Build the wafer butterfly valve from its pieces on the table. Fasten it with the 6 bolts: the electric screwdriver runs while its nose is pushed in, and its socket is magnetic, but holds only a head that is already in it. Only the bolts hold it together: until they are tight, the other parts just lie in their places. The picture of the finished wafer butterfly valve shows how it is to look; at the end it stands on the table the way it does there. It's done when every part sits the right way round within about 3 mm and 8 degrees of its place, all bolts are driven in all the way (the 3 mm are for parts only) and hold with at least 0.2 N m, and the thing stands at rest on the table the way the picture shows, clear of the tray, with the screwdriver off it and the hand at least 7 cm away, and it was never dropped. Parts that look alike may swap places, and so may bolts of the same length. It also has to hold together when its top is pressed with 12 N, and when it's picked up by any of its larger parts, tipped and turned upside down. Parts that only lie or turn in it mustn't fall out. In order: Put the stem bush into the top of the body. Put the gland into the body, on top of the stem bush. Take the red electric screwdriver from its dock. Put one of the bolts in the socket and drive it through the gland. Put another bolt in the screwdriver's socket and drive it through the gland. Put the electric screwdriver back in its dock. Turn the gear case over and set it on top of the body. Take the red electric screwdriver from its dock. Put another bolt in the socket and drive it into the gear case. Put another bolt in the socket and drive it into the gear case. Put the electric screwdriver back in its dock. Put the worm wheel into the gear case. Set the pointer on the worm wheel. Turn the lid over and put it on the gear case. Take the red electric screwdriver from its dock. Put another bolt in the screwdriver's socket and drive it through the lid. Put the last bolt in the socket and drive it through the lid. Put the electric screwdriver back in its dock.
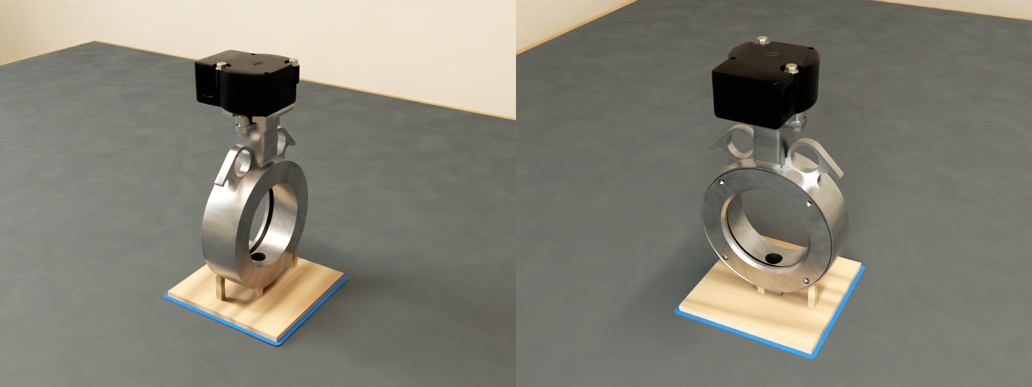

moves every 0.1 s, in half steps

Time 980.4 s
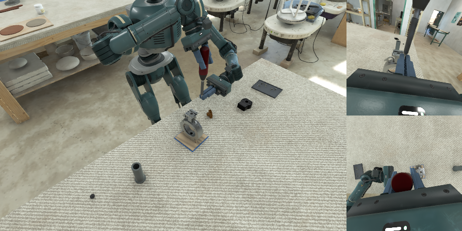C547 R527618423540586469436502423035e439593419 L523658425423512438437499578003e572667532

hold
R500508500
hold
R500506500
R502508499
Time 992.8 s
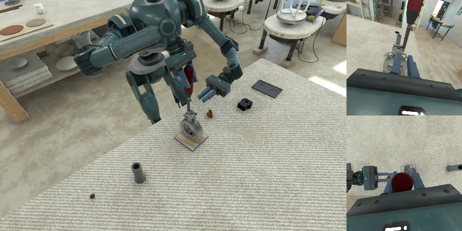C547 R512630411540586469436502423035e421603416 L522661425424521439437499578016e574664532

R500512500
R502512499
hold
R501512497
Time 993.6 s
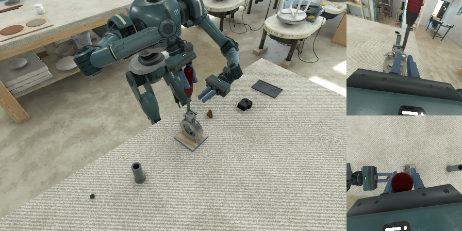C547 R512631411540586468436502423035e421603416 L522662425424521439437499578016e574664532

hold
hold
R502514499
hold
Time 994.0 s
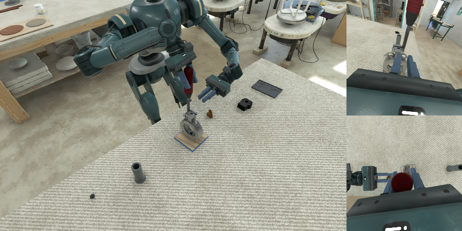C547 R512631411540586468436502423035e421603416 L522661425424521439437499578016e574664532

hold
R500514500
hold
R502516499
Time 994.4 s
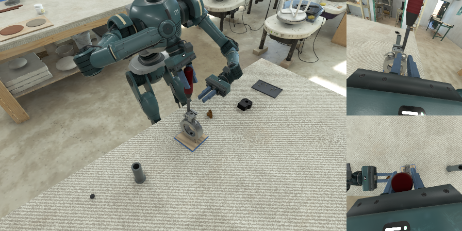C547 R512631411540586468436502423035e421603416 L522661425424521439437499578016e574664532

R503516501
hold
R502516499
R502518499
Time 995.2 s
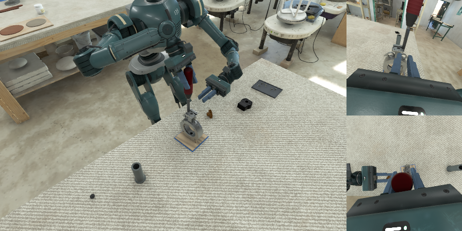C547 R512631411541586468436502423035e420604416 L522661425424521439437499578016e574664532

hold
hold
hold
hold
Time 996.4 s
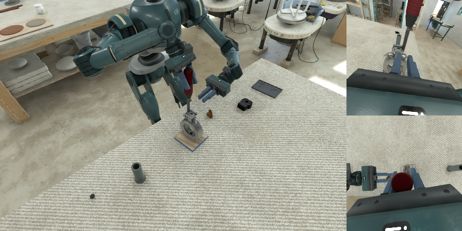C547 R512632411541586468436502423035e420604416 L522661425424521439437499578016e574664532

hold
R502508499
R502504499
R500500500
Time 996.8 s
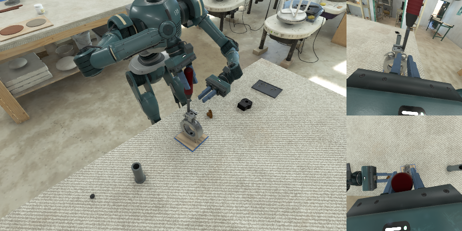C547 R512631411540586468436502423035e421604416 L522662425424521439437499578016e574664532

R501498502
R501500502
hold
R500508500
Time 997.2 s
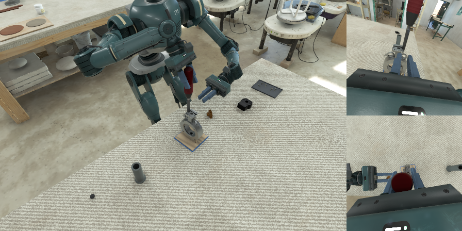C547 R512631411540586468436502423035e421603416 L522661425424521439437499578016e574664532

R500512500
R500514500
R500514500
hold
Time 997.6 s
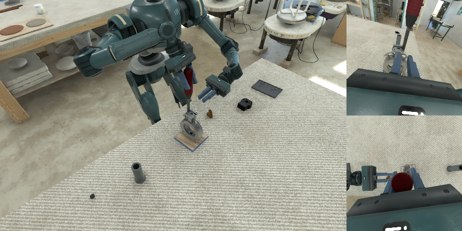C547 R512632411541586468436502423035e420604416 L522661425424521439437499578016e574664532

R502512499
hold
hold
hold
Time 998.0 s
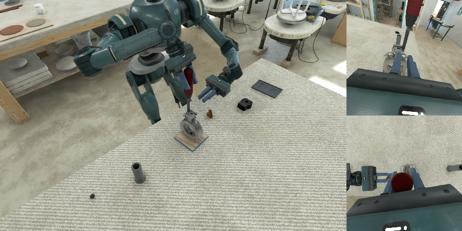C547 R512632411540586468436502423035e421604416 L522661425424521439437499578016e574664532

hold
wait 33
R500510500 L503500501
R500504500 L509498505
R500494500 L519498513504498500500
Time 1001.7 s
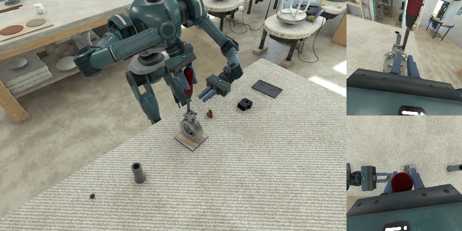C547 R512632411540586468436502423035e420604416 L523661426424521439437499578016e575664533

R500480500 L532498523511496504500
R504470505 L543504529523492507500
R512454512 L549512531538488512500
R527454521 L554518533548486514500
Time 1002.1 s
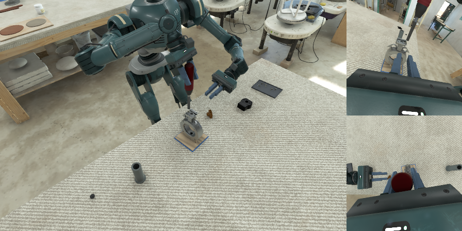C547 R513626412540586469436502423035e423601417 L532662431426528438433482572016e581660539

R542456530 L560522532552484514500
R549456537 L562524532553482516503
R548452540 L558524533552478514500
R541460532 L557522534551476512496
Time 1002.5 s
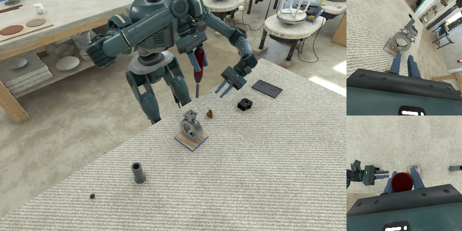C547 R523616419540586469436502423035e436594418 L546668438431544443428449547019e588652545

R529472520 L557520534550474513500
R516486511 L557522534550472513497
L557520536549470511500
L560520537549468511500
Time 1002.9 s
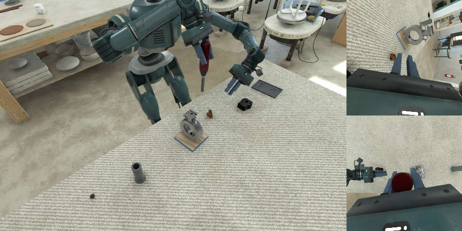C547 R527612422540586469436502423035e441591419 L559672446438559448428431508015e592645550

L560522537548466509500
R500498500 L559524535545464508500
L559522535545464508500
L559522535544462507503
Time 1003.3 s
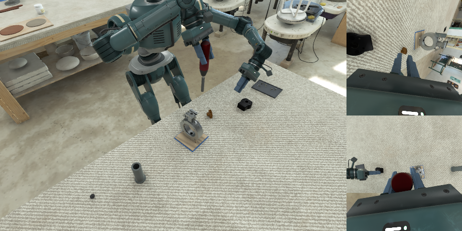C547 R527612422540586469436502423035e441591419 L572678454446572456437431464015e595640554

L561520534542460506500
L559520535539458504500
L560522537538456503496
L558520538538454501500
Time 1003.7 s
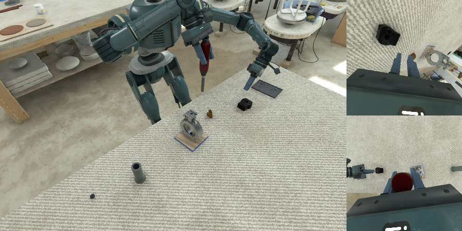C547 R527612422540586469436502423035e441591419 L586682462457583464457446427014e596635556

L558520538538454501500
L559518535535452500500
L562520536531452497500
L564520535529452496500
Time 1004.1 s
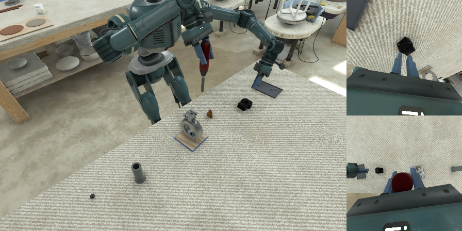C547 R527612422540586469436502423035e441591419 L600687470469591474489469405014e597632558

L563522533529450496500
L561522534528448494500
L560520537527448492500
L561518539525448491503
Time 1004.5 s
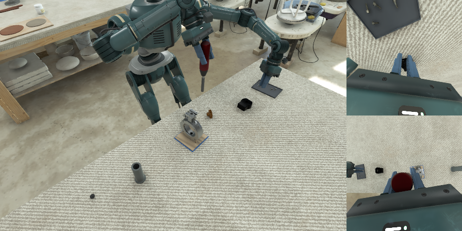C547 R527612422540586469436502423035e441591419 L614692478481597484527490404014e597630557

L559516535521448488500
L559516535518446487496
L557518536518446486500
L551522532517454488500
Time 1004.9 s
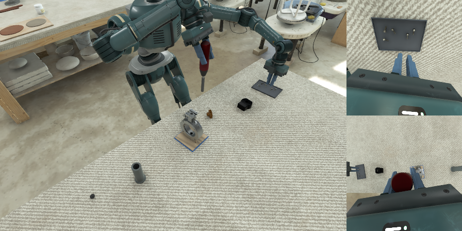C547 R527612422540586469436502423035e441591419 L627696487494600494563499422012e597629557

L538528522512466492500
L522530514508480494500
L510524507503492497500
L503514501
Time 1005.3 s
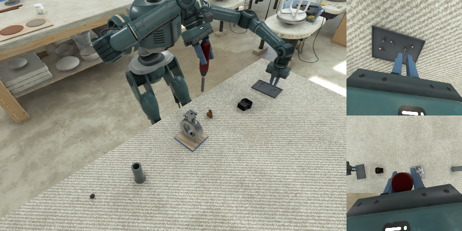C547 R527612422540586469436502423035e441591419 L633701490499600500576501435012e597631554

L500506500500500500500
hold
hold
hold
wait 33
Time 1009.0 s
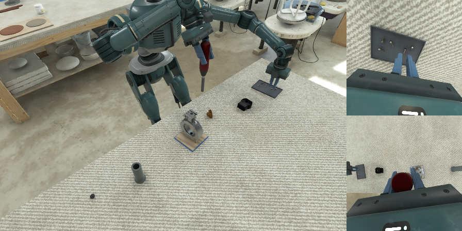C547 R527612422540586469436502423035e441591419 L633702490499600500576501435012e597632554

L500504500
L498510501500502500500
L497520499500504500500
L499526498500504500500
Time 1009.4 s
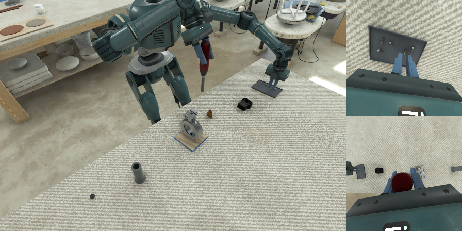C547 R527612422540586469436502423035e441591419 L633705490499600500574501433012e597633554

L500524500499504498500
L500520500
L498514501
L498510501
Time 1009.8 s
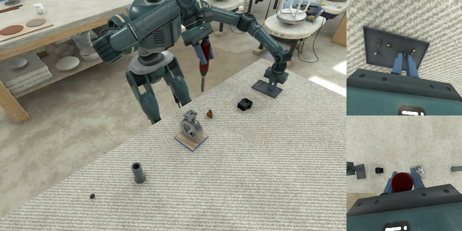C547 R527612422540586469436502423035e441591419 L632709490500600500573500432012e596635553

hold
hold
L499500498500500500496
hold
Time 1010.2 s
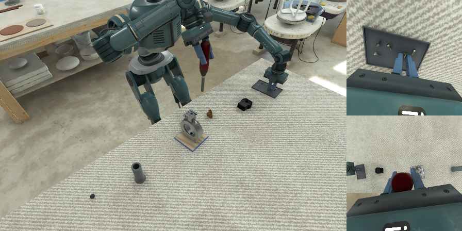C547 R527612422540586469436502423035e441591419 L632710490500600500573500432007e596635553

hold
L500500500500500500497
hold
hold
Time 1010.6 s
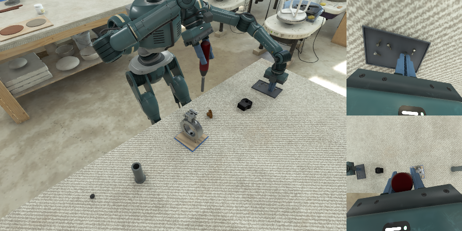C547 R527612422540586469436502423035e441591419 L632710490500600500573500432003e596635553

hold
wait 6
L501496502
L500482500
L499466498499504503500
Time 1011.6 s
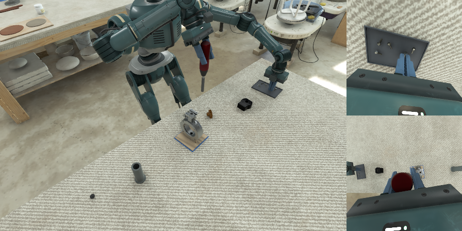C547 R527612422540586469436502423035e441591419 L632707490500600500573500432003e596634553

L494450496497512503500
L486444493492522508500e507472516
L470452483487536510500
L456466474482548513500
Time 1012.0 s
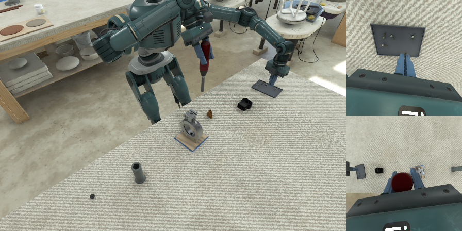C547 R527612422540586469436502423035e441592419 L627696487493600493556498417003e597629556

L446476467480554513500
L443480464478554514500
L441482465474554511500
L440482468472552510500
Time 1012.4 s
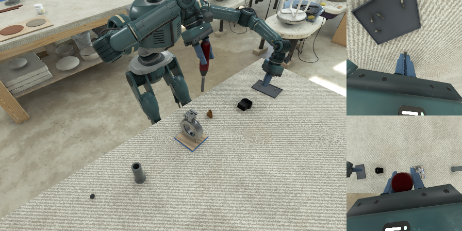C547 R527612422540586469436502423035e441592419 L614692479478596481518485403003e597630558

L439480466471552509500
L439482466470552507500
L440482463468550506500
L442482462465548505500
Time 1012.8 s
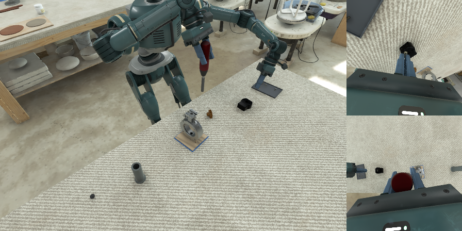C547 R527612422540586469436502423035e441592419 L601688471464588470482462409003e597633559

L441482465463548501500
L440482463462546499500
L440480463460544498500
L440480463458544499500
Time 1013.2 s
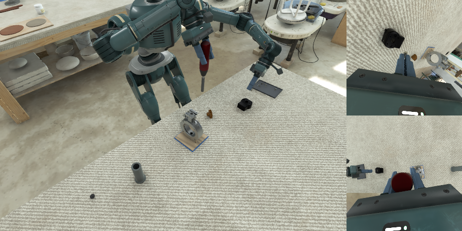C547 R527612422540586469436502423035e441592419 L587683462452578460453439436003e596637558

L443480464457542497500
L442478467456540495500
L442478469454538494500
L442478467453536492500
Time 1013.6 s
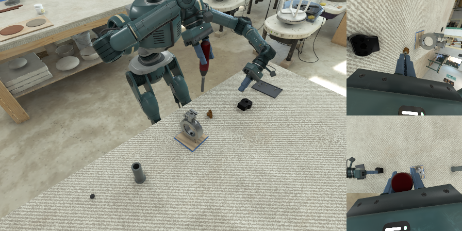C547 R527612422540586469436502423035e441592419 L574678455441565452437426477003e594642557

L443478466452534491500
L442476467450532491500
L442478469449530490500
L442478469447528489500
